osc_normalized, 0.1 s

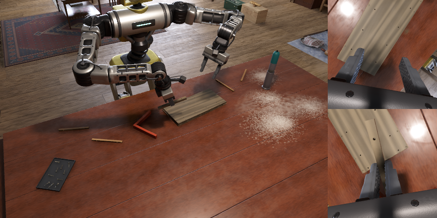R 405 4 120, -8 34 -94, 97 -20 -15, 10. L 367 221 198, -6 -28 -96, -87 -45 18, 59. Base. Camera 1241 -427 880, -69 32 -65, 43 90 -1

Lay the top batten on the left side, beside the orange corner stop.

[-0.011, 0.010, -0.028, -0.076, 0.048, -0.243, 0.99, -0.004, 0.092, -0.012, 0.071, 0.033, 0.227, -0.08, 0.000, 0.000, 0.000]
